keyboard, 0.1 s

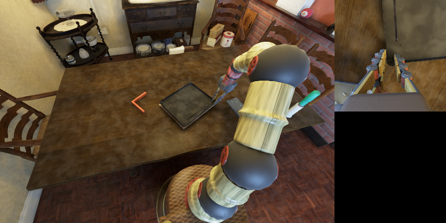R 326 699 584, -16 99 -1, -61 -9 79, 18. Base. Camera 1528, 0 82 57, 100 0 0

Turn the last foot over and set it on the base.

> a1 x8
